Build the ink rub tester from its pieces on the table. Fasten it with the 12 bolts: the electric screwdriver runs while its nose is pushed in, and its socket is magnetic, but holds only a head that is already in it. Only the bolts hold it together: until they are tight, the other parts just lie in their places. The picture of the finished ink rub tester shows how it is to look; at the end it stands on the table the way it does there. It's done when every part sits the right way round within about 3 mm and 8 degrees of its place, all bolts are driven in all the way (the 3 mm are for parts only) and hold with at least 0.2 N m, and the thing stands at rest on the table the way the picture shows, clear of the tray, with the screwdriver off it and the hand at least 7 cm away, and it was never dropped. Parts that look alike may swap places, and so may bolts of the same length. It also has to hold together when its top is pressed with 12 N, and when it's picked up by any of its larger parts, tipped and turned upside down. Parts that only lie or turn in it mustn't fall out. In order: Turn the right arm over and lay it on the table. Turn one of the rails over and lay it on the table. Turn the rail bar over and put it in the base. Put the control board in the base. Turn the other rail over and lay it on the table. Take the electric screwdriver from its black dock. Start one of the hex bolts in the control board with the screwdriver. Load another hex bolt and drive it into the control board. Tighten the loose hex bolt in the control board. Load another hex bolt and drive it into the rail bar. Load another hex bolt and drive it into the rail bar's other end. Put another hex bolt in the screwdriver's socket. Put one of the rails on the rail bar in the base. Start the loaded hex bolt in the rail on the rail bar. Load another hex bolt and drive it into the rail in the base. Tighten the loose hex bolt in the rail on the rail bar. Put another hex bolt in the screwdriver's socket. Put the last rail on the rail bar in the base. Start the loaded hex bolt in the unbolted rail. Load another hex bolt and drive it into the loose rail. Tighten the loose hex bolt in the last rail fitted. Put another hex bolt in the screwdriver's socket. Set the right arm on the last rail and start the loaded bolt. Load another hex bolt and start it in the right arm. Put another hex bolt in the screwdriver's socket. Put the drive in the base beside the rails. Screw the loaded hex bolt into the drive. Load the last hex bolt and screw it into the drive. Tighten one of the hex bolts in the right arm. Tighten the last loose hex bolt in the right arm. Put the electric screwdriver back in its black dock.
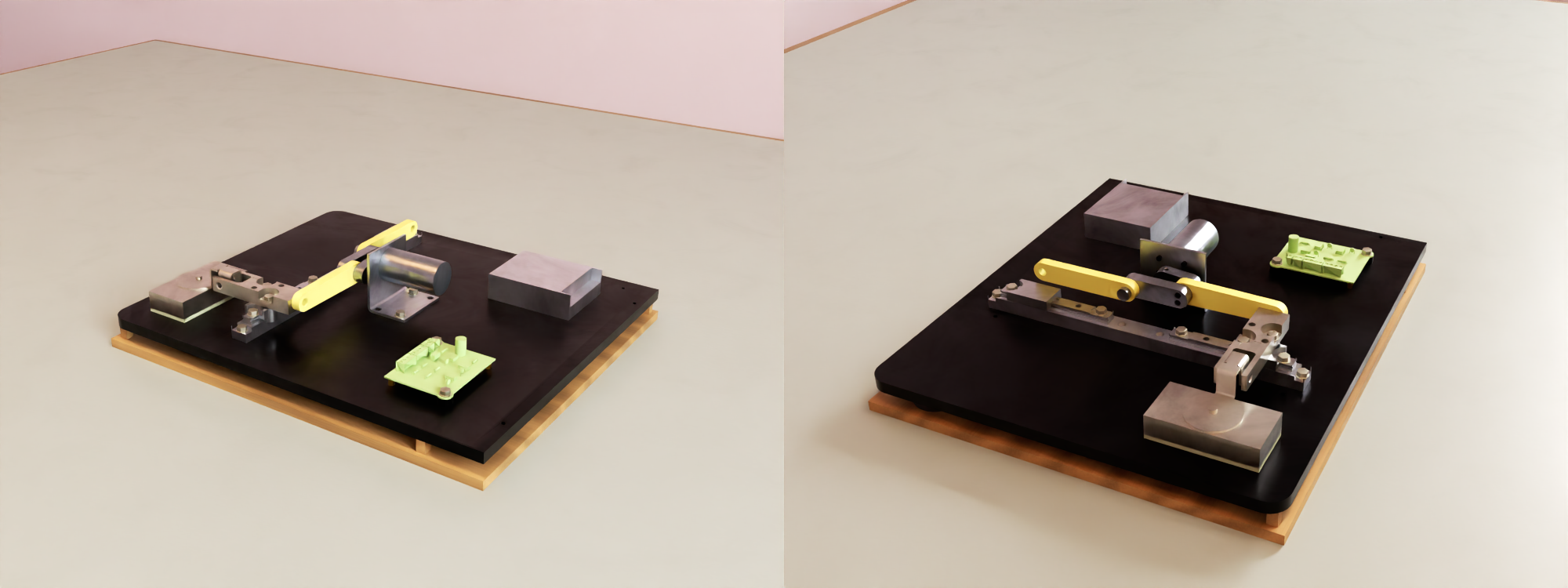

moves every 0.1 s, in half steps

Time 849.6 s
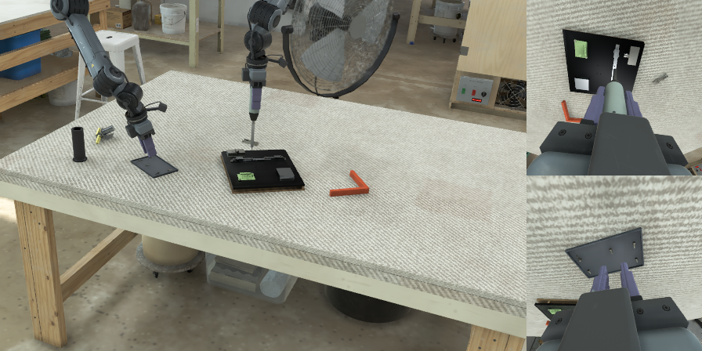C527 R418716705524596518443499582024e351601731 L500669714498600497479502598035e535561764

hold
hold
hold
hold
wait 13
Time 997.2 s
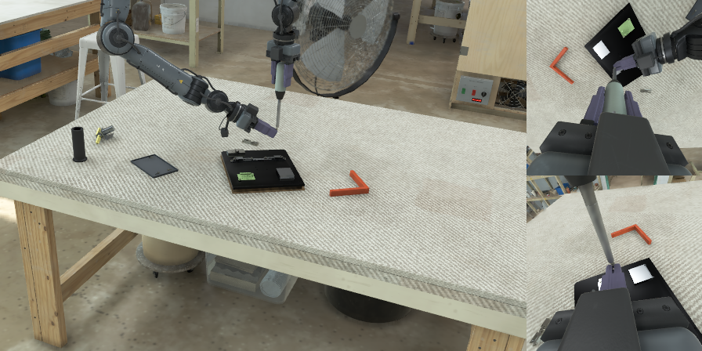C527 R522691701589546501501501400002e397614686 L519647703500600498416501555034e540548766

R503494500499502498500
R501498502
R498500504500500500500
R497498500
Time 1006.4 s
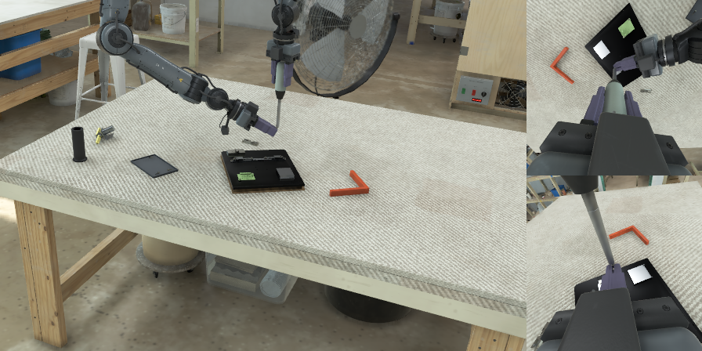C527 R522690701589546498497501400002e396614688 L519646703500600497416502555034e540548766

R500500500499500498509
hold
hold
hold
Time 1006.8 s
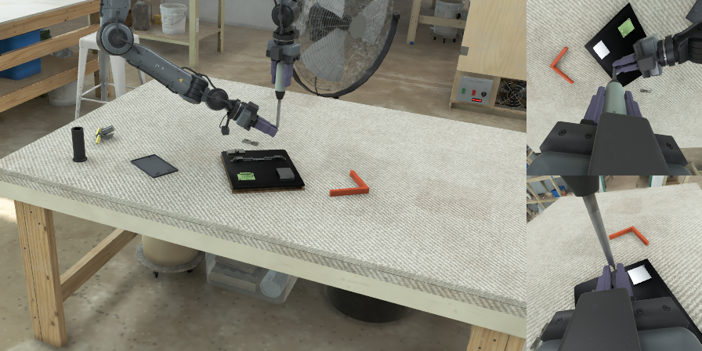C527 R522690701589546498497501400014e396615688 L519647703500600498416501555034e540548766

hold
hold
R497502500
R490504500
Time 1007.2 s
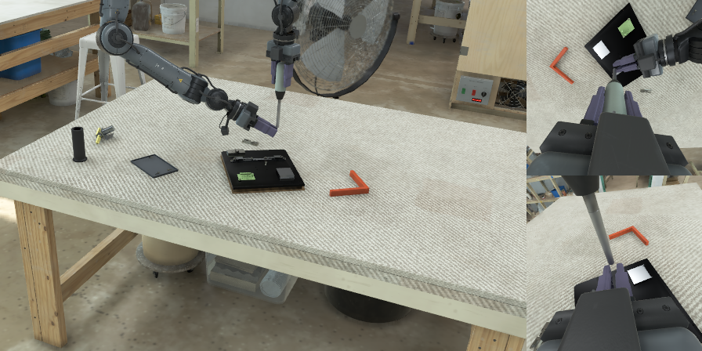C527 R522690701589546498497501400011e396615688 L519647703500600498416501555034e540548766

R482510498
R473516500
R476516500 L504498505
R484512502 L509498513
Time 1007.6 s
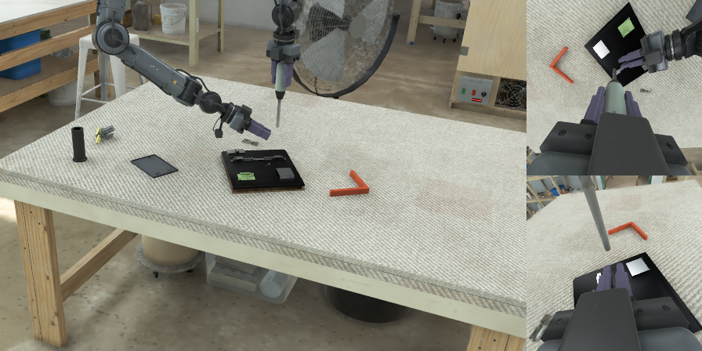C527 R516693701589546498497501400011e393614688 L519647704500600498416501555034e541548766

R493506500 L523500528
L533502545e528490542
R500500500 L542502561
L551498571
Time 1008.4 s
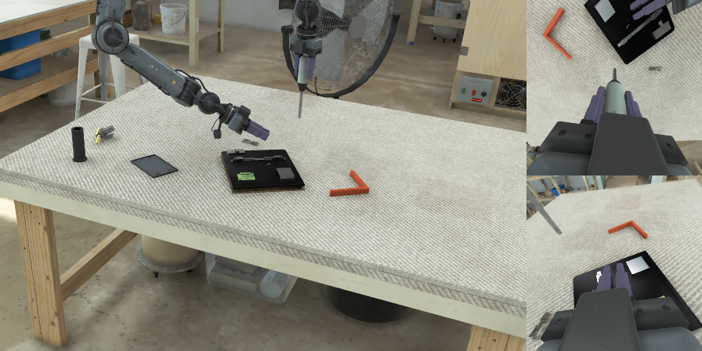C527 R516694701589546498497501400011e392614688 L539648733500600497416502555034e554545793

L559502578
L558504577
L553504570e508488566
L550502563
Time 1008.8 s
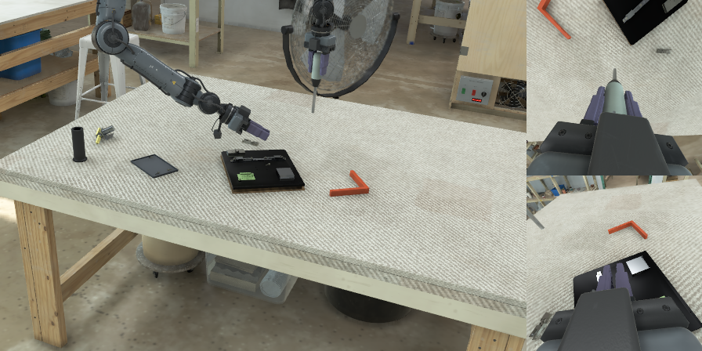C527 R516694701589546498497501400011e392614688 L552649750500600497416502555034e556543810

L538502546
L525500531
L512500516
hold
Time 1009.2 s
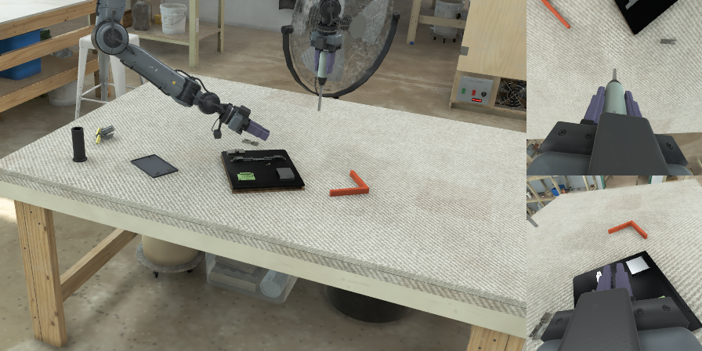C527 R516694701589546498497501400011e392614688 L557650756500600497416502555034e556542817

hold
hold
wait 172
B506500506
B519500520
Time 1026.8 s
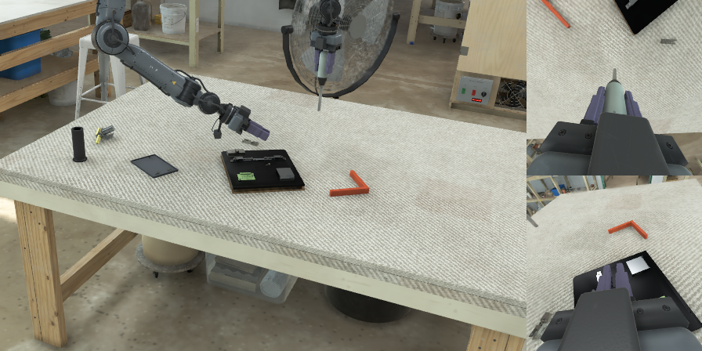C527 R516694701589546498498501400011e393614687 L557650756500600498416501554034e557542817

B535499535
R509496496500500500500 B547499546
B550500550
B546500546
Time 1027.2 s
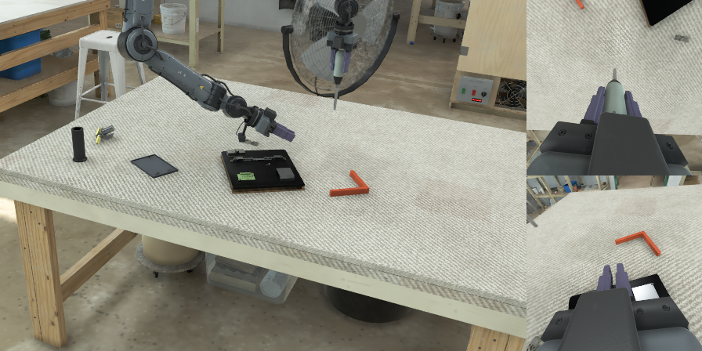C527 R540694702588546509510501401011e419614673 L573650762501600497410502543034e565542823

B536500536
R496502502 B520500520
hold
hold
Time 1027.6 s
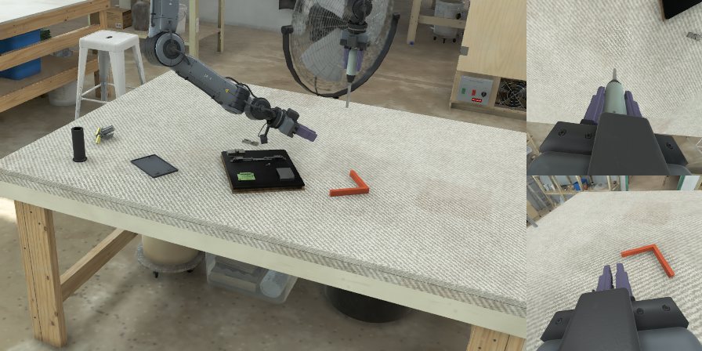C527 R554694705587546516517501402011e435614667 L582649766501600498407502536034e569542826

hold
hold
hold
hold
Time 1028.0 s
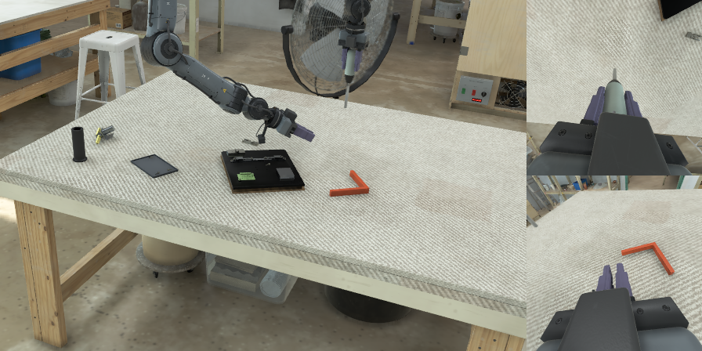C527 R552694705587546516517501401011e434614667 L581650766501600498407502537034e569542826

hold
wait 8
R500500500500500500504
R496504500498498505500
R487508501495498513500
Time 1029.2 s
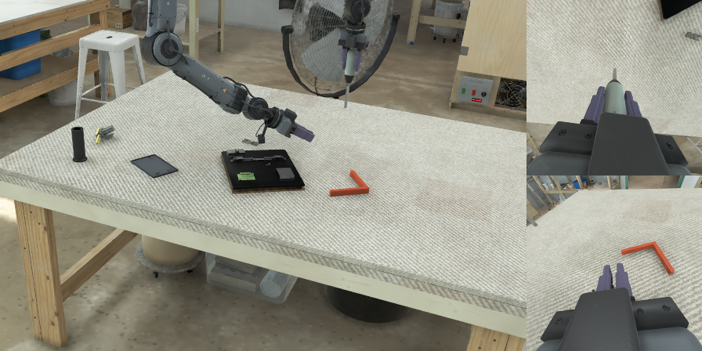C527 R552694705586548516518501402011e434614667 L581650766501600498407502537034e569542826

R477514502492496526500
R464524503488492536505
R454528501485490544500
R449530499482490552500
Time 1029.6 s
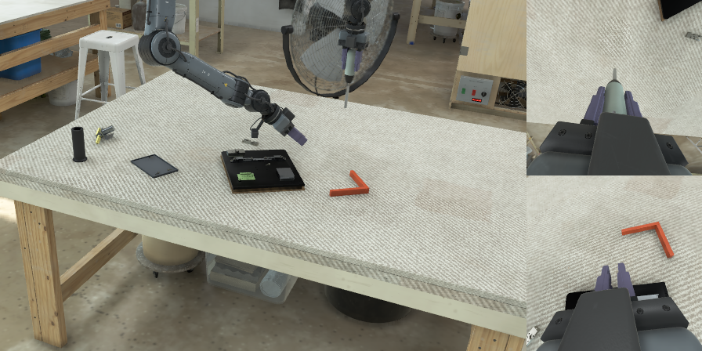C527 R545699705574566515522498402016e433613662 L581650766501600498407502537034e569542826

R447528500481490555500
R445528500482490554504
R443528499482490554500
R444528497481488555500
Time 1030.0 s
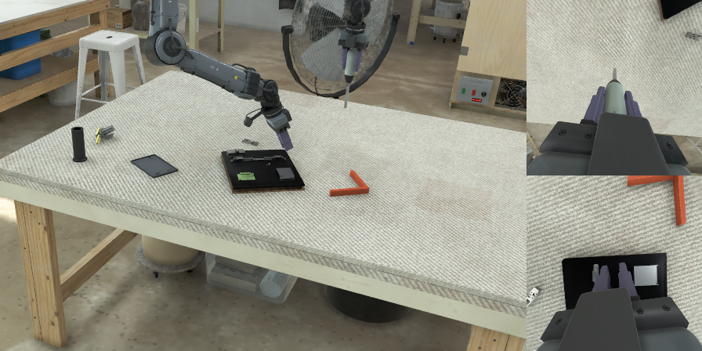C527 R530706704536593507532495405020e438613662 L581650766501600498407502537034e569542826

R444526497481488555500
R446524498482490554504
R450520501483492551500
R457516502485492544500
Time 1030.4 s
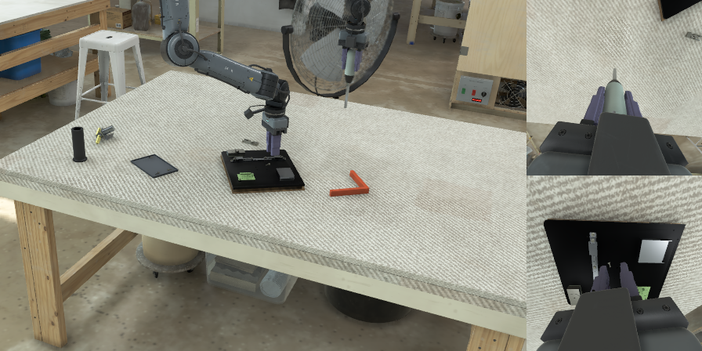C527 R516711703498600495541496409024e447616674 L581650766501600498407502537034e569542826

R469510503490494531500
R479504503494496520500
R489502500
hold
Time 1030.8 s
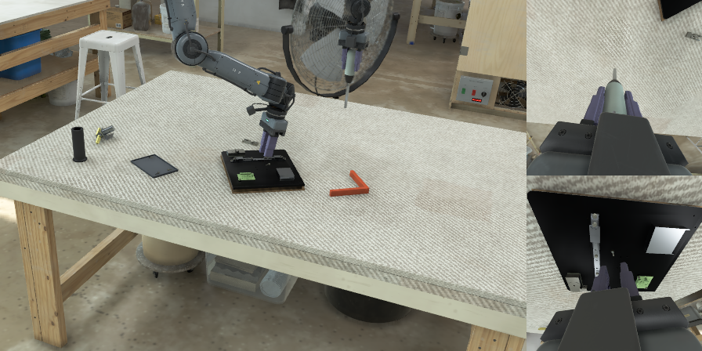C527 R511712703482598489545499411024e452616681 L581650766501600498407502537034e569542826

hold
hold
hold
hold
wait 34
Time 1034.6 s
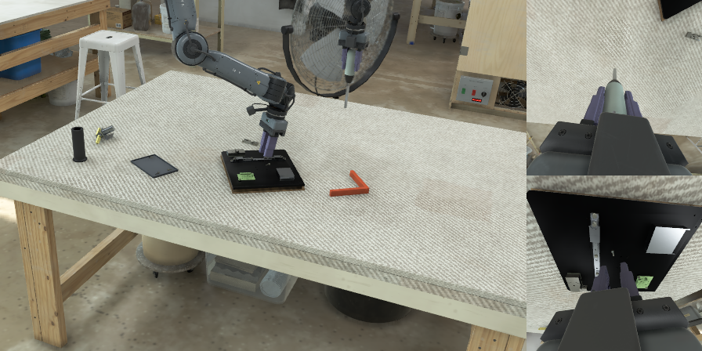C527 R511712703482598489545499411024e452616681 L581650766501600498407502537034e569542826

R500506500500500500494
R502518499
R504528498500502500485
R503532501500504500500
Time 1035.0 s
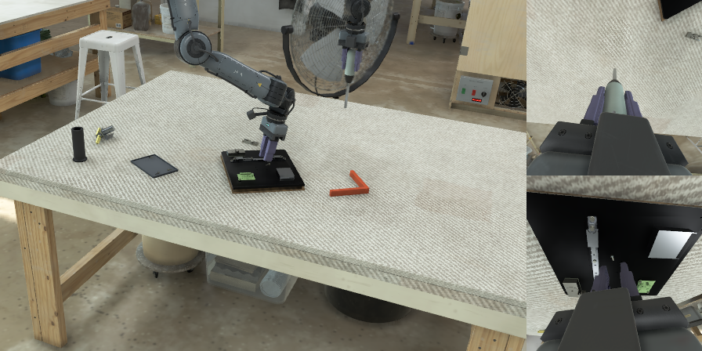C527 R511717703482598490544499410024e454616681 L581650766501600498407502537034e569542826

R502530504
R503520501
R502510499
R500506500
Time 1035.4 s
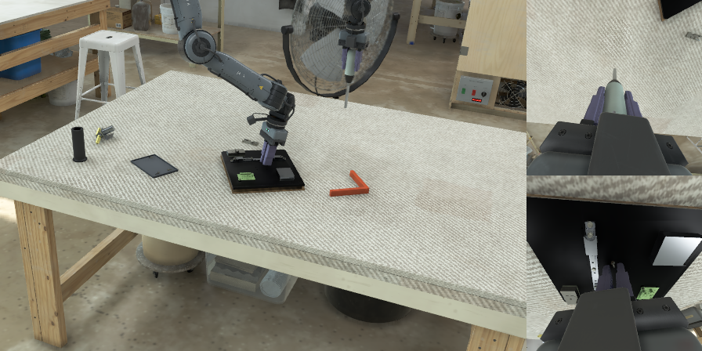C527 R511721703481598490543499410007e457615681 L581650766501600498407502537034e569542826

R498504501
R499504498
R499504498
R501506497
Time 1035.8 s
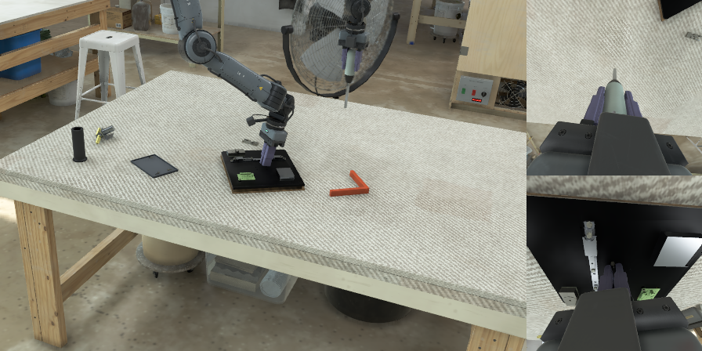C527 R511722703481598490543499410007e457615681 L581650766501600498407502537034e569542826

hold
R500504500500500500493
hold
hold
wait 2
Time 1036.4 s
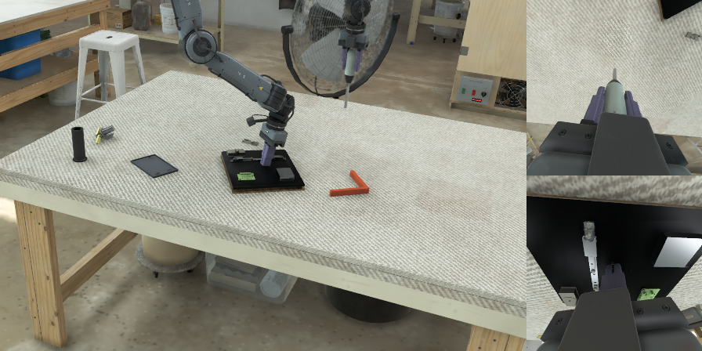C527 R511722703482598490543499410002e458615681 L581650766501600498407502537034e569542826

hold
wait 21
R500502500
R498494501
R498484501
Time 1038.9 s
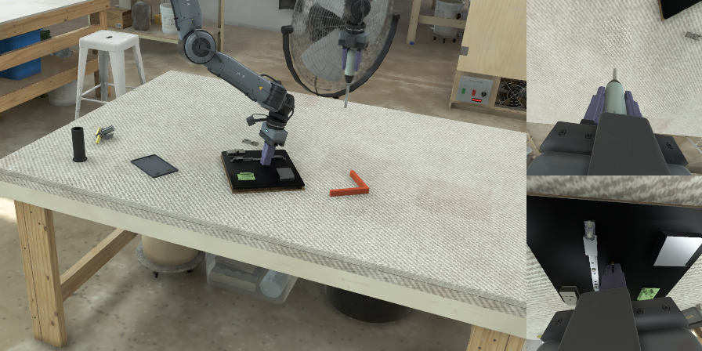C527 R511721703482598490543499410002e457615681 L581650766501600498407502537034e569542826

R504468500503500497500 L497496493
R515454500505500491500 L492494482
R533462501509502476500 L483496462
R550480504517504460500 L474496446
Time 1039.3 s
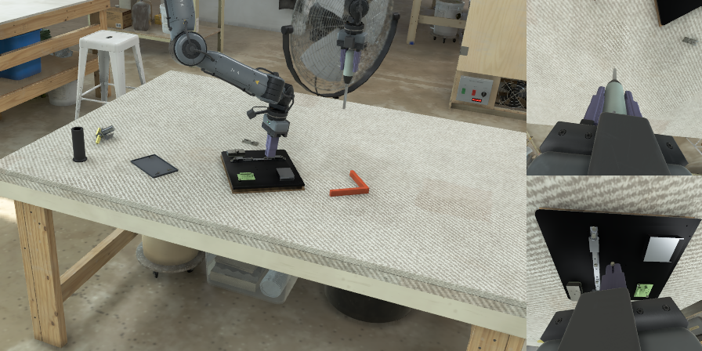C527 R517713704495600495542498409002e451616677 L579649761501600498407502537034e569543823

R561488503524504450500 L465496428
R565488504524502446500 L464498415
R570486504525502443500 L464496409e504506417
R569482502526504445500 L464492409
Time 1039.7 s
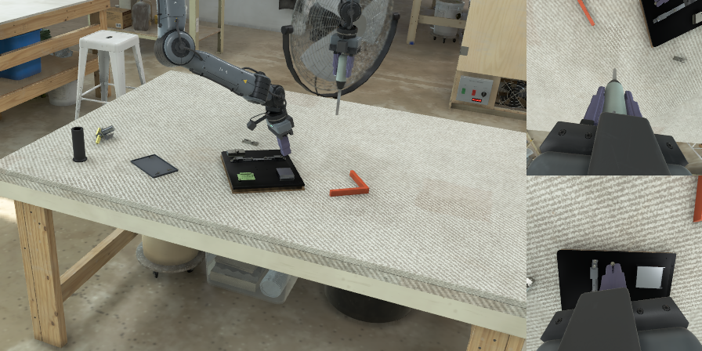C527 R532711705534593513539498408002e443613665 L570649742501600498407501537034e571545808

R567478503525504443500 L462492410
R565478504525504443500 L458492416
R563478503523504444500 L458494416
R566476501523504444500 L463496413e482504416
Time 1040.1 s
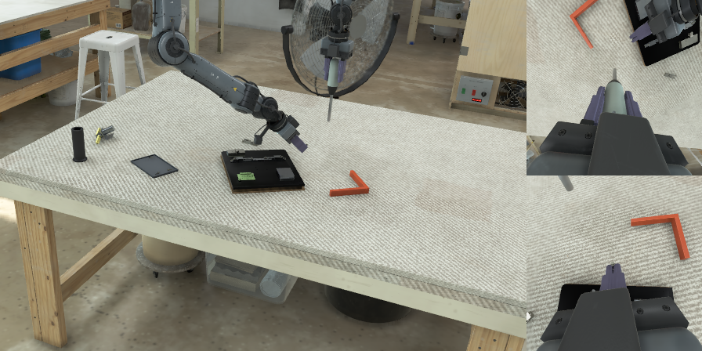C527 R548706707568568526536500407002e439613664 L561648723500600498407501536034e569547790

R561480499523504448500 L465496417
R552482499519502454500 L470494428
R538486501513502466500 L479494448
R522490501508502479500 L488496468
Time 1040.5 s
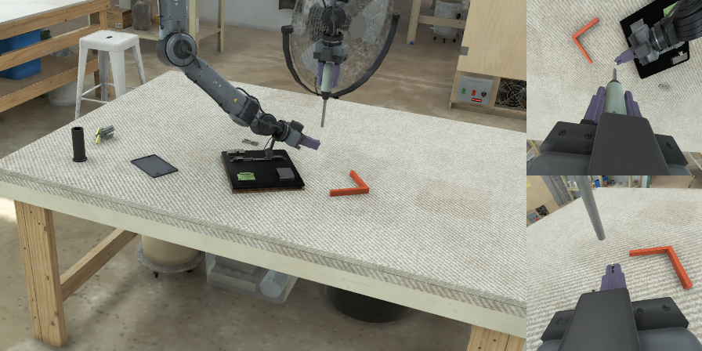C527 R558702707585541532534501406002e444615671 L555647709500600498407501536034e564548775

R512496501504502489500 L495498485
hold
hold
R500500500500500500500
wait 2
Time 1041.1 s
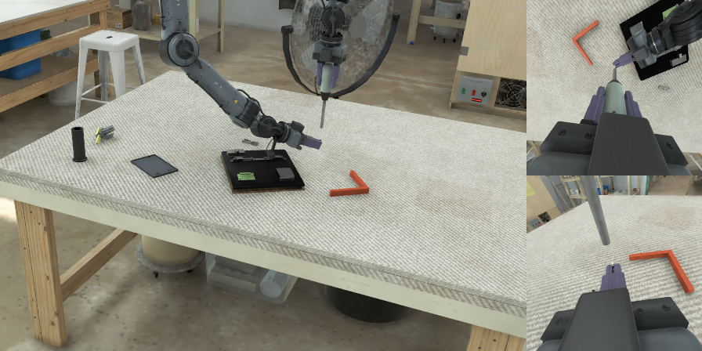C527 R559701707587538532534501406002e445616672 L555647708501600498407501537034e563548773

hold
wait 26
R500496500
R500488500500502500500
R499478498500504500500
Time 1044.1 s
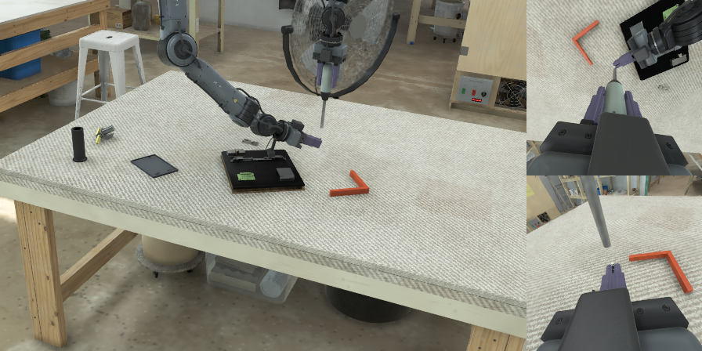C527 R559699707587538531533501406002e444616672 L555647708501600498407501537034e564548773

R499462498500508500500
R499456498500510500500
R498466496500508500500
R499480498
